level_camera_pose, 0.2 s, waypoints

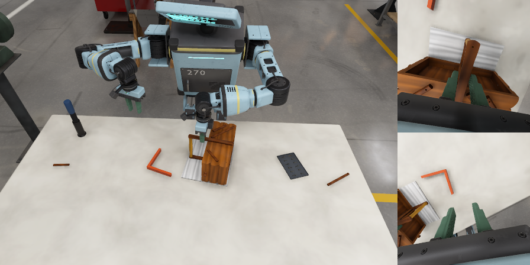R -287 769 899, 0 100 0, -92 0 39, 35. L 19 896 843, 0 100 0, 23 0 97, 24. Base. Camera 1823, 0 71 70, 100 0 0
R428692475500600500408500539035 L505724461500600500523500597024 B500500500

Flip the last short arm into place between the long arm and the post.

L507716461500600500523500597023
